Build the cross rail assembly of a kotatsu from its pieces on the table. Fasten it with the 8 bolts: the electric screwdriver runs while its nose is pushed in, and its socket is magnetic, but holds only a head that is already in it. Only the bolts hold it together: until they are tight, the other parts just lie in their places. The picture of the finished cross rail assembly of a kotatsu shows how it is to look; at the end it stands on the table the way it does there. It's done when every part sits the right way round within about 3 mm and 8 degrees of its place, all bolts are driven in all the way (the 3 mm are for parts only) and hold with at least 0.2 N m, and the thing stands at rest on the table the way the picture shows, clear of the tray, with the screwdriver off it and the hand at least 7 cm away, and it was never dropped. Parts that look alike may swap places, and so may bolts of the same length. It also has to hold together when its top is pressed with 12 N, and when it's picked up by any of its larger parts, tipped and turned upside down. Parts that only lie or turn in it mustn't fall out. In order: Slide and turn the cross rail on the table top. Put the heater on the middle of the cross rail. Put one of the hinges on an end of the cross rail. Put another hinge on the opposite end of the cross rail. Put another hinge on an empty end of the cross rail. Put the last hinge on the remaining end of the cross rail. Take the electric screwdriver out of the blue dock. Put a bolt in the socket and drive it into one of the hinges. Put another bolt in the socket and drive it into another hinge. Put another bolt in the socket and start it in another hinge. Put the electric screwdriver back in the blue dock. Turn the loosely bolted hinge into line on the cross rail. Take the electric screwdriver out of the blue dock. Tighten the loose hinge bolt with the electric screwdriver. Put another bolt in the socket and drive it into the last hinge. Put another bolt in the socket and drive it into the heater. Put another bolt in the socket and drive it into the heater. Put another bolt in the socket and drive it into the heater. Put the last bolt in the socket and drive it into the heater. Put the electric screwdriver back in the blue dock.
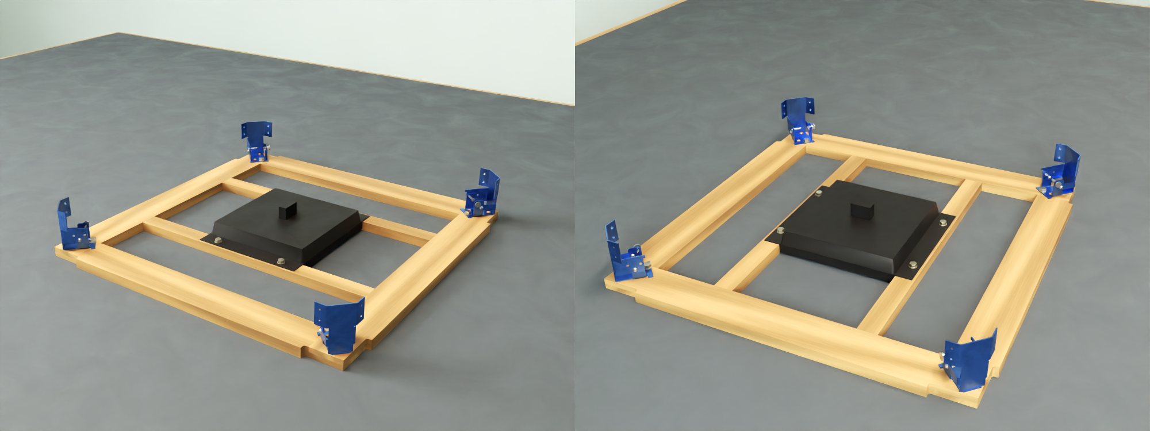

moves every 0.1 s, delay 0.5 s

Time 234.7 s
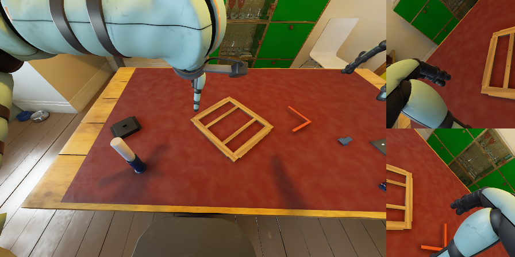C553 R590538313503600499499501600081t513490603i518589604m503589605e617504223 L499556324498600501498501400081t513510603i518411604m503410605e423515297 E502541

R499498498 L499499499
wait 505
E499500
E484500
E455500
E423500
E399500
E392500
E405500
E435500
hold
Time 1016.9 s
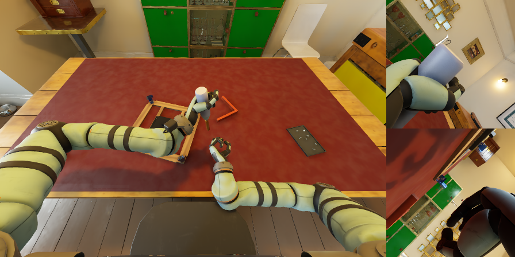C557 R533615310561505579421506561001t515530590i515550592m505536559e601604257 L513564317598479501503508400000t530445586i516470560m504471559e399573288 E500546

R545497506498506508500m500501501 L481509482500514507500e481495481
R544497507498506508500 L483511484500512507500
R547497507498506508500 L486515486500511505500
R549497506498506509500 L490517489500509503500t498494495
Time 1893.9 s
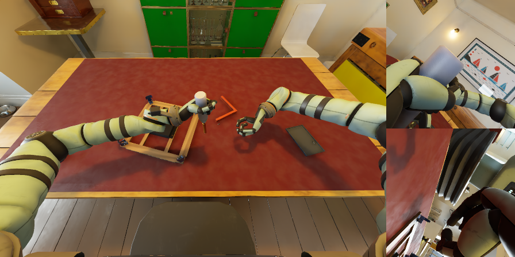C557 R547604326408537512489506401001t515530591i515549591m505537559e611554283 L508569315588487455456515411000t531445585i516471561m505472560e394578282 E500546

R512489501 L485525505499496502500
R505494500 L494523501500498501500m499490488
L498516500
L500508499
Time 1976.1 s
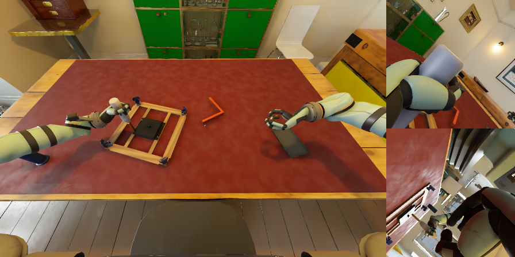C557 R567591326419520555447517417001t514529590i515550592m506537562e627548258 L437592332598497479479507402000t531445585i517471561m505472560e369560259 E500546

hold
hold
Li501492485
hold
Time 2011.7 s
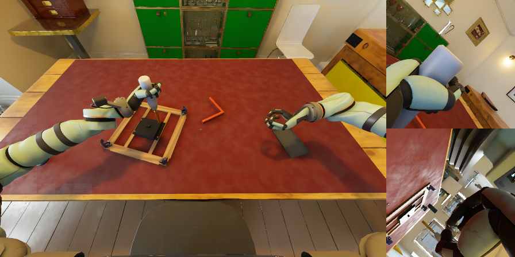C557 R567591326419520555447517417001t514529590i515550592m506537562e627548258 L473567331600496496496506400000t530445586i516471560m504472560e375575259 E500546

Lm501491488
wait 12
R497500499498502500500 Lm500490489
R492502500495506500500
R486504501490511501500 Lt498497498
R480507502485516501500
R477509502483518501500e499499502 Lm499491488
R476510502482519501500
R476509502482520501500
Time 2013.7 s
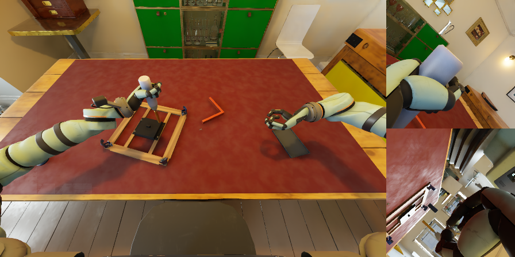C557 R566592326420521557445515418001t514529590i515550592m506537562e628548257 L473567331600496496496506400000t530445586i516471560m505471560e375575259 E500546

R476509503482520501500
R475509504482520501500 Lt498496498m500491488
R476510504482520501500
R476510504482519500500
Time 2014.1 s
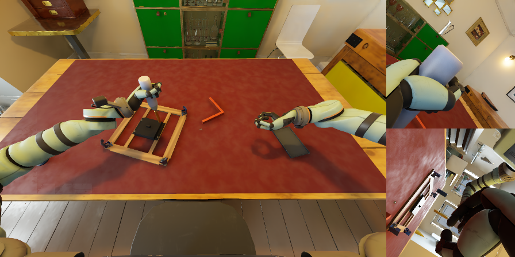C557 R557597327435535568427497432001t514529590i515550592m506537562e627548258 L473567331600496496496506400000t530445585i516471560m504471560e375576259 E500546

R474509503482519501500
R474508504482520501500
R475509505482520501500 Lm501491488
R476509505482519501500
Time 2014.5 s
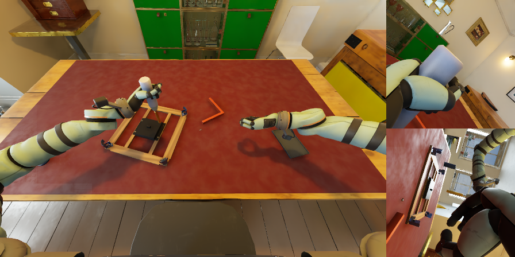C557 R547602329456554572410481460002t514529590i515550592m506537562e626550262 L473568331600496496496506400000t530445585i516471560m504471560e375576259 E500546

R476509505482519501500
R476509505481520500500
R476509505482519500500
R476509505483519500500
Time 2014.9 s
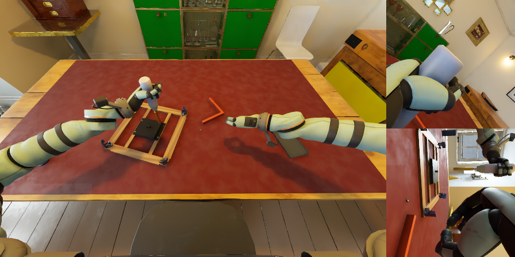C557 R536607331476573564404473495002t514529590i515550592m506537562e620551272 L473568331600496496496506400000t530445586i516471560m504471560e375576259 E500546

R477509505482520501500
R476509505482519501500
R476510506483519501500
R479513506484518500500
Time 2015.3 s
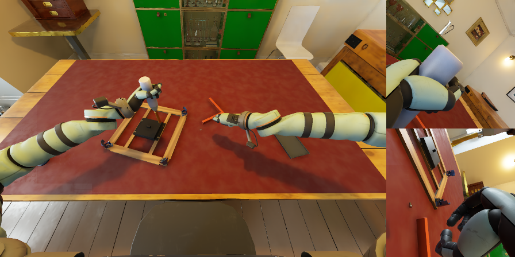C557 R525612333492589545408476531002t514529590i515550592m506537562e610552285 L473568331600496496496506400000t530445586i516471560m505471560e375576259 E500546

R482516504487515500500
R488517501491510501500
R496514500 Lm500491487
R501508499500501500500
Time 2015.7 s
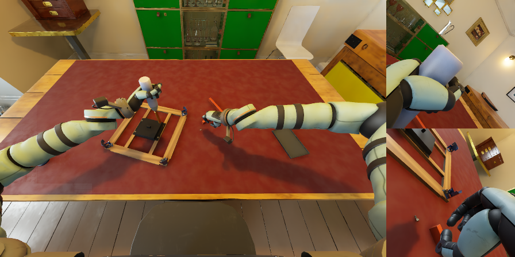C557 R514617335501598519422489562002t514529590i515550592m506537562e596556295 L473568331600496496496506400000t530445586i516471560m505471560e375576259 E500546

R502502499
hold
Lm499491488
hold
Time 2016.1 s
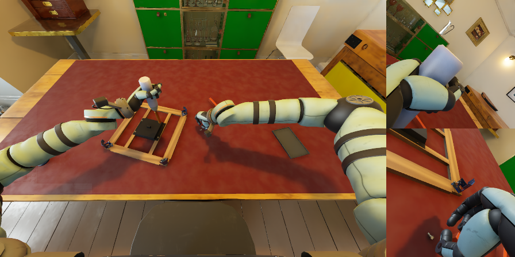C557 R507625337503600501436501577002t514529590i515550592m506537562e588560299 L473568331600496496496506400000t530445586i516471560m505471560e375576259 E500546

hold
hold
Lm500491488
hold
hold
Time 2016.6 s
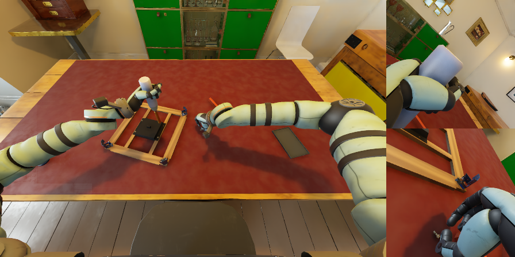C557 R507626337503600501436501577002t514529590i515550592m506537562e588561299 L473568331600496496496506400000t530445586i516471560m504472559e375576259 E500546

hold
Lm501491488
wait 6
Lt499496497
hold
hold
Li501492486m500491488
hold
hold
hold
Lt498496498
hold
hold
Lm499491488
Li502492486
hold
hold
hold
hold
Lm501491488
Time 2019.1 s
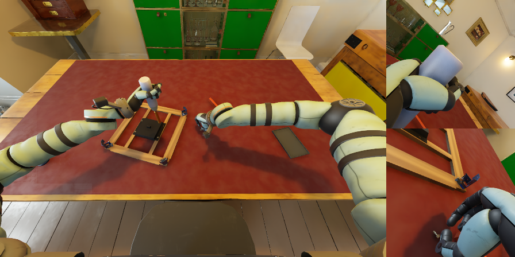C557 R507626337503600501436501577002t514529590i515550592m506537562e588561299 L473568331600496496496506400000t530445585i516471560m504472559e375576259 E500546

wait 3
Lt498496498
R500500499
R501503499500502500500
R501506500500505500500
R500508500500506500500e495507502
R500509499500505500500
R500507499
R500504499
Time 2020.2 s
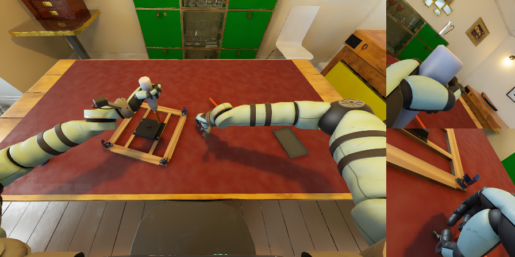C557 R507627337503600501437501578002t514529590i515550592m506537562e587562299 L473568331600496496496506400000t530445585i516471560m505472559e375576259 E500546

R501503498 Lm500490489
R501502498
hold
hold
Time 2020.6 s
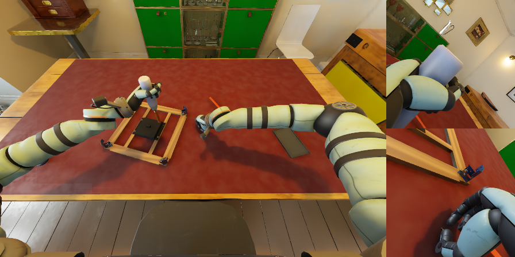C557 R507631337503600501443501582002t514529590i515550592m506537562e586564298 L473567331600496496496506400000t530445585i516471560m505472559e375575259 E500546

hold
Ri500501500
hold
hold
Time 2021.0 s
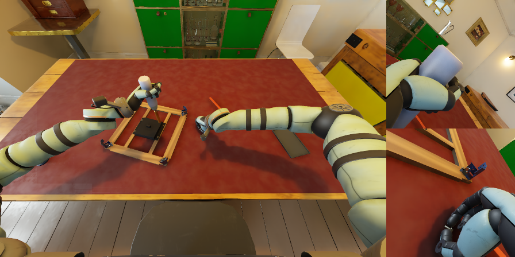C557 R507632337503600501443501582001t514529590i515550592m506537562e586565299 L473567331600496496496506400000t530445585i516471560m505471560e375576259 E500546

Lm499491488
hold
Ri500500501
Lm500491488
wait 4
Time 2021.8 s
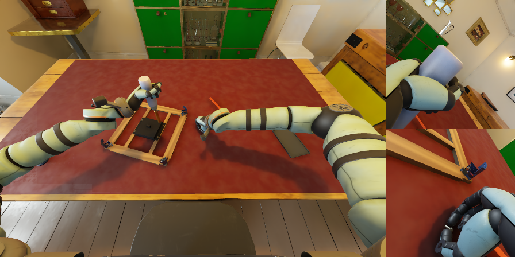C557 R507632337503600501443501582002t514529590i515550591m506537562e586565298 L473567331600496496496506400000t530445585i516471560m504471560e375575259 E500546

hold
hold
Lm501491488
Ri499501501
hold
hold
hold
Lm500491487
Ri499500502
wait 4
Ri499501501
hold
hold
Ri499502500
hold
hold
hold
Lm499491488
R500500499
hold
hold
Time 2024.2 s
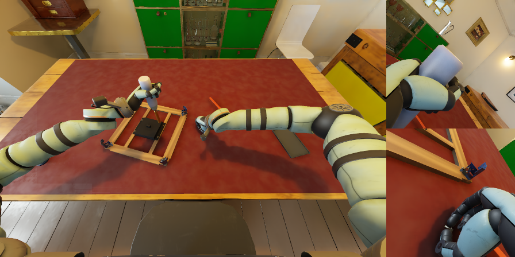C557 R507632337503600501443501582002t514529590i515550591m506537563e586565298 L473567331600496496496506400000t530445585i516471560m504472559e375576259 E500546

Lm500491488
hold
Ri499501502
hold
hold
Lm501491488
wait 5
Ri499502502
hold
R501501498t500501500i500499500
Rt501503499i501497499m500500499
Rt501506497i501495497m500500497 Lm500491488
Ri501495498
Rm500500497
Rt500501500m500500497
Lt499496498
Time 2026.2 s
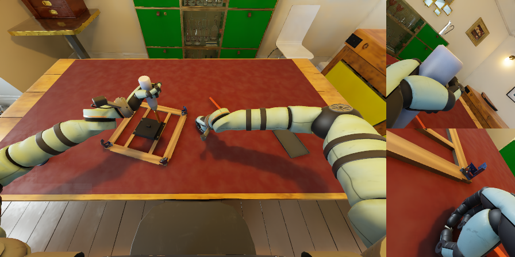C557 R507632337503600501443501582001t515530590i515549591m506537562e586565298 L473567331600496496496506400000t530445585i516471560m505472559e375576259 E500546

Rt500501500i500498500m500500497
R501499499t500502499i500497499
Rm500500497 Lm499491488
hold
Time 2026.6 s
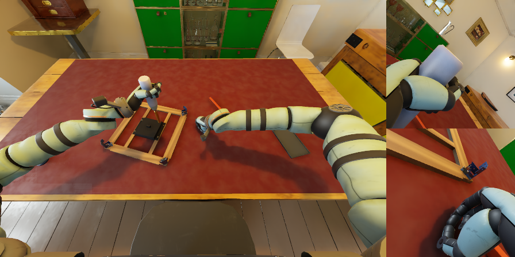C557 R507633337503600501443501582000t515534588i516546590m506537559e586565298 L473567331600496496496506400000t530445585i516471560m505472559e375575259 E500546

Rm500500498
Rm500501498
hold
R501496499
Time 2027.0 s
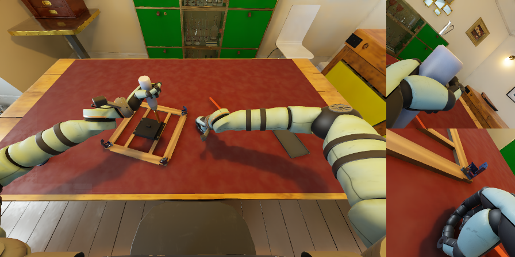C557 R507633337503600501443501582000t515534589i516545590m506537556e586565298 L473567331600496496496506400000t531445586i516471560m505472559e375575259 E500546

R501491499 Lm500491488
R500484499t500503499i501497499
R500477498
R499474496504498498500 Lm501491488
R499476493510495494500i500496499 Lt498496497
R498482491515493490500 L504498498501501501500
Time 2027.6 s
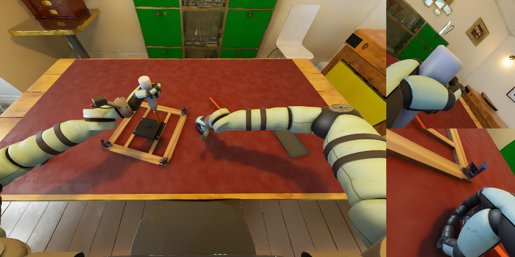C557 R507632337503600501443501582000t515534589i516545590m506538553e586564298 L473567331600496496496506400000t531445586i516471560m504472559e375575259 E500546

R495490488518491488500 L508497496501504501500
R494494487520490488500t501504498i501496498e489504504 L516495492501509501500
R494495486520489487500 L526493488501514501500t498496498
R495495487520489487500 L535491484501519502500e513478532
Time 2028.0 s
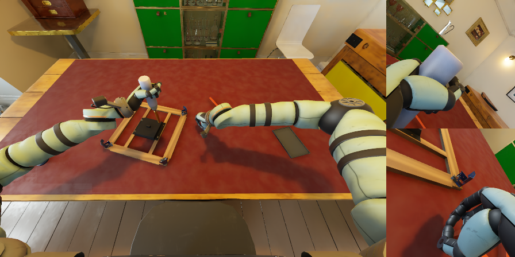C557 R507622336506600506441499581000t515534589i517545590m506538553e587559299 L473567331600496496496506400000t531445586i516471560m505472559e375575259 E500546

R495496487521489487500t500505498 L540489481501522502500
R495496487521490487500 L542490480501524503500
R495496487520490488500 L541492481502524503500
R496497487520489488500e488509502 L532498485502519502500
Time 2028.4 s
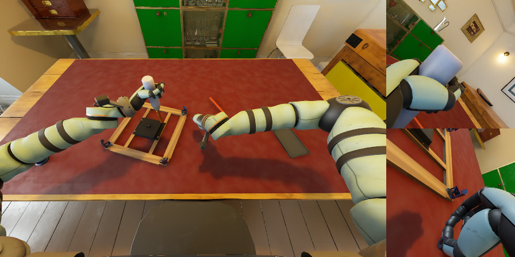C557 R505618331519591535429488569000t515534589i516544591m506538553e584560301 L479566328599496486486507401000t530445585i516471560m505472559e377571266 E500546

R496498488521490487500 L521506490501512502500m499490489
R495497488521490487500 L511510494501506502500
R495497488520489487500t501504498e487504501 L503509497
R496497488520490487500 L500506498
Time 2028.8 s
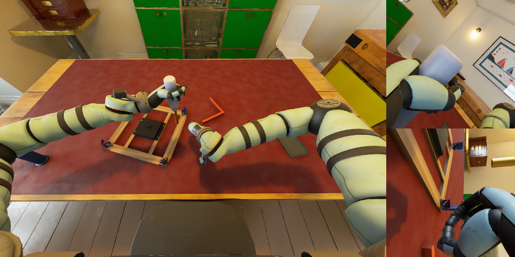C557 R502617326527570566416484552000t515534590i516544591m506538553e578566301 L496563320589498454454508412000t530445585i516471560m505472559e387562282 E500546

R497495489519491488500 Lm500491488
R498493492513493492500i501496497
R499490497507496496500e496492503
R500492499
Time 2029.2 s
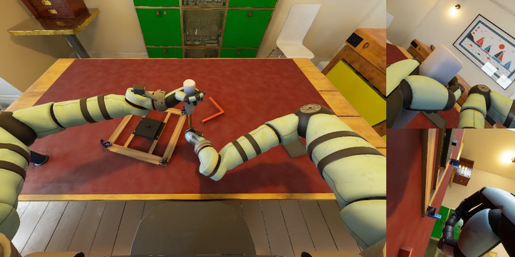C557 R500616320525541588406488532000t515534590i516544591m506538553e573569301 L504566316580499440440508420000t530445585i516471560m504471560e392562286 E500546

Lt498497498
hold
L501498499501500500500
hold
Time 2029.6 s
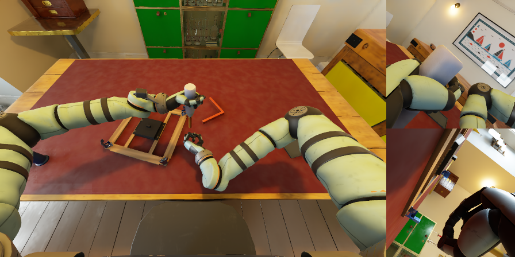C557 R499614317518515597402495518000t515534590i517544591m506538553e570569302 L504568316580500440440508420000t530445585i516471560m504471560e392563287 E500546

hold
hold
L500498498m501491488
hold
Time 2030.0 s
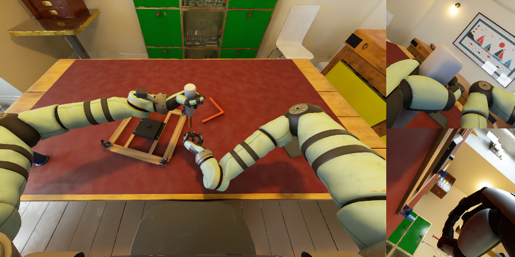C557 R499613317517514598402496518000t515534590i517544591m506538553e570568302 L504568316580500440441509420000t530445585i516471560m504471560e393563287 E500546

hold
hold
Lt498496498
Lm500491488
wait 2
Rt501504498
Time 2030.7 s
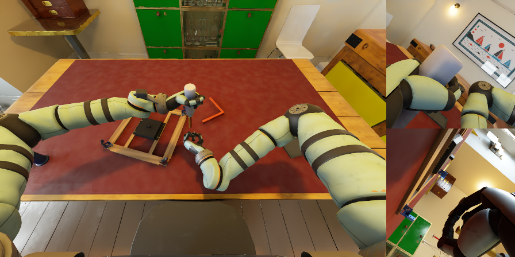C557 R499613317517514598402496518000t515534590i517544591m506538553e570568302 L504568316580500440441509420000t530445585i516471560m505471560e392563286 E500546

hold
Lm499491487
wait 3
Lm500491488
hold
hold
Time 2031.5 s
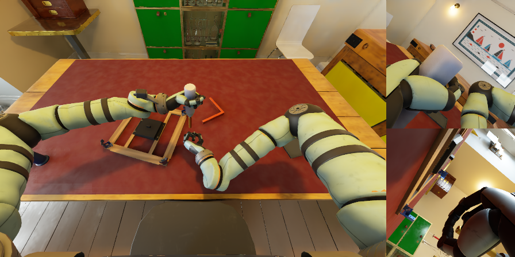C557 R499613317517514598402496518000t515534590i517544591m506538553e570568302 L504568316580500440441509420000t530445585i516471560m504472559e392563286 E500546

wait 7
Rt502504498
hold
hold
Lm501491488
hold
L501498499
L501498500500495500500
L502498501501490500500
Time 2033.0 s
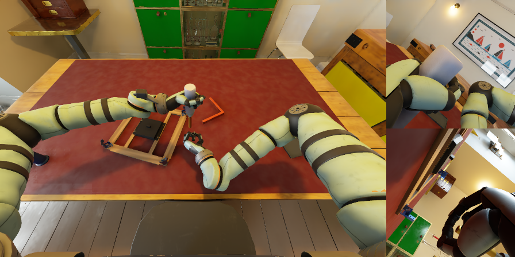C557 R499613317517514598402496518000t516534590i517544591m506538553e570568302 L504568316580500440441509420000t530445585i516471560m504472559e392563286 E500546

L504498502501485500500
L505498502501482500500m500491488
L504499501501484500500
L503499501501487500500
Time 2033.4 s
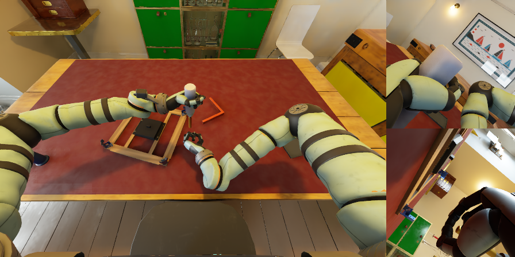C557 R499613317517514598402496518000t516534590i517544591m506538553e570568302 L504568317582499443443509418000t530445585i516471560m505472559e392564286 E500546

Lm499491488
L501498499500498500500
L501498498500499500500
hold
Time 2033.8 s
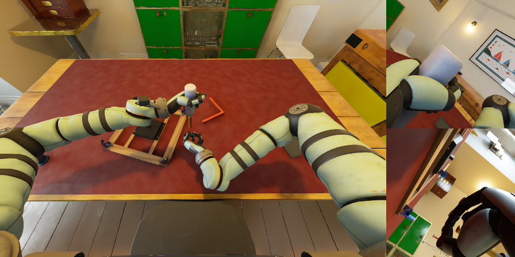C557 R499613317517514598402496518000t516534590i517544591m506538553e570568302 L506568319593500463464510407000t530445585i516471560m505472559e391574281 E500546

L500498499i502492485
hold
hold
hold
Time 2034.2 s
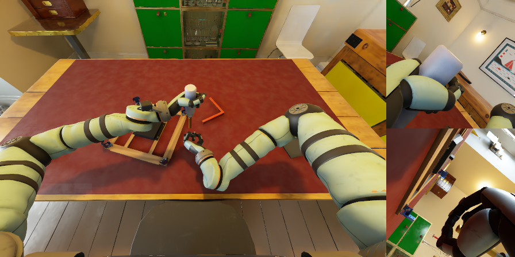C557 R499613317517514598402496518000t516534590i517544591m506538553e570568302 L506568319595499470470510405000t530445585i516471560m504472559e391578279 E500546

hold
hold
hold
hold
hold
Lm500490489
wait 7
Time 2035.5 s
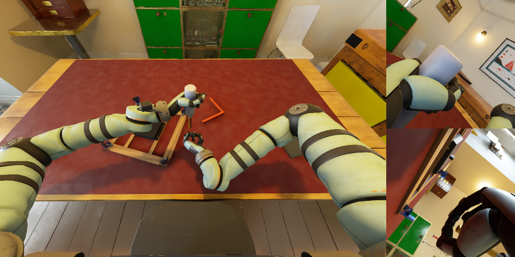C557 R499613317517514598402496518000t516534590i517544591m506538553e570568302 L506568319595499470470510405000t530445585i516471560m504471560e391578279 E500546

hold
hold
Lt499496498i502492486m501491488
hold
hold
Lm500491488
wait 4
Lm499491488
hold
hold
Lt498496498i501492486
hold
hold
hold
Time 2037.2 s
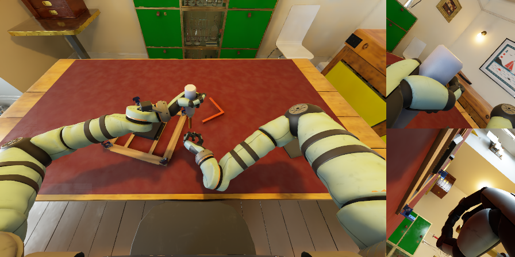C557 R499613317517514598402496518000t516534590i517544591m506538553e570568302 L506568319595499470470510405000t531445585i517471560m504471560e391578279 E500546

hold
hold
Lt498496498
Lm500491488
hold
hold
hold
Lt498496497
Li502492486
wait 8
Lm501491488
Rt500504498
hold
Lt498497499
R498498502
R494497505 Lm500491487
R491497507
R490497508
R494496506 Lm499491488
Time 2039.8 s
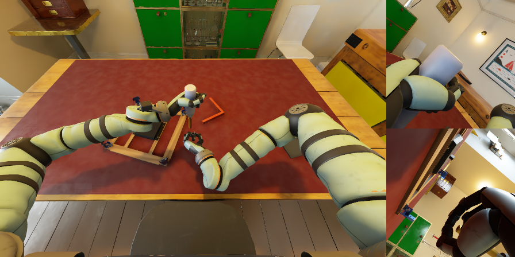C557 R499613317517514598402496518000t516534590i517544591m506538553e570568302 L506568319595499470470510405000t530445585i516471560m505471560e391578279 E500546

R498493501
R500493499
Re498496502
hold
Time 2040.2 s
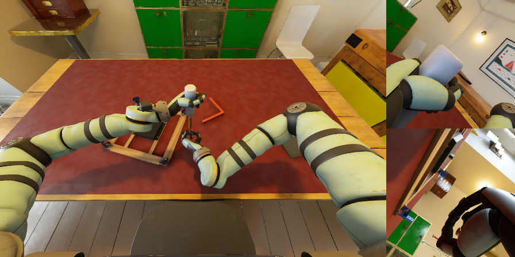C557 R496613320517514598402496518000t516534590i517544591m506538553e567567303 L506568319595499470470510405000t530445586i516471560m505472559e391578279 E500546

hold
hold
Lt499497497
Li503492486
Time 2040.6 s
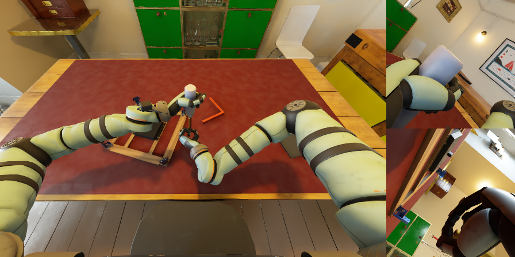C557 R495611322517514598402496518000t516534590i517544591m506538553e567566304 L506568319595499470470510405000t530445586i516471560m504472559e391578279 E500546

R500499499
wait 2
Li502492486m500491488
Lt498497499
hold
R500498499
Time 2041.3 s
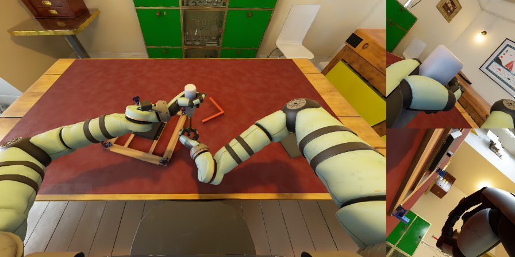C557 R495611321517514598402496518000t516534590i517544591m506538553e567565304 L506568319595499470470510405000t531445585i517471560m505472559e391578279 E500546

R500496499 Li501492486
R501494499
hold
Lt498496498
R500500499
R500501499
R501502499
R501502499
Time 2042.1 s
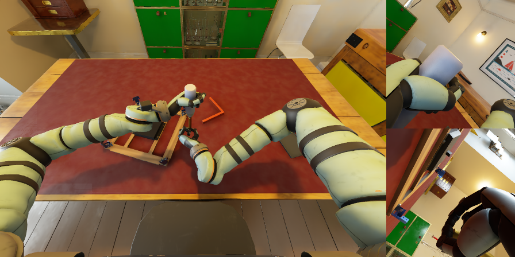C557 R495610321517514598402496518000t516534590i517544591m506538553e567565304 L506567319595499470470510405000t530445585i516471560m505472559e391578279 E500546

hold
hold
hold
hold
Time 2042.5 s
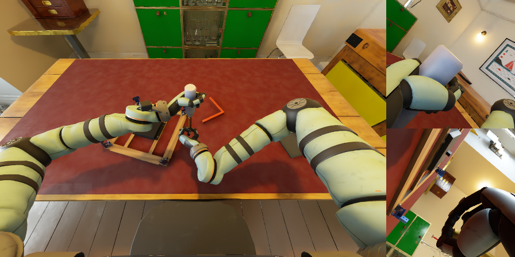C557 R495610321517514598402496518000t516534590i517544591m506538553e567565304 L506568319595499470470510405000t530445585i516471560m505472559e391578279 E500546

hold
R501499499
R502502498
R503504497
R507502493 Lm500490489
R511500489
R510500490e506500498
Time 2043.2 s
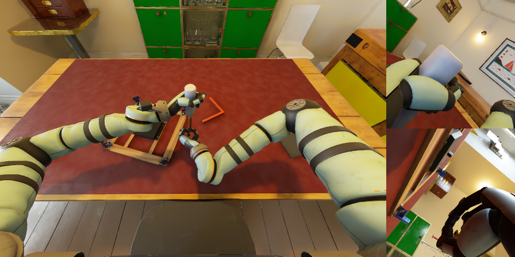C557 R495611321517514598402496518000t516534590i517544591m506538553e567566303 L506568319595499470470510405000t530445585i516471560m505472559e391578279 E500546

R507499494
R503498497
Lt498496498
hold
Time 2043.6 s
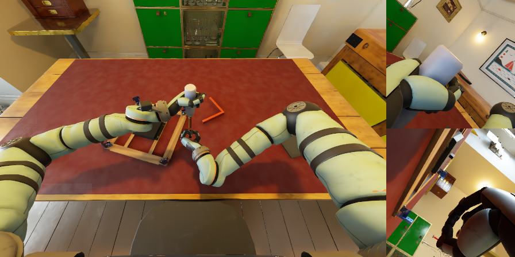C557 R498613319517514598402496518000t516534590i517544591m506538553e570568302 L506568319595499470470510405000t530445585i516471560m505471560e391578279 E500546

hold
hold
Lm500491488
hold
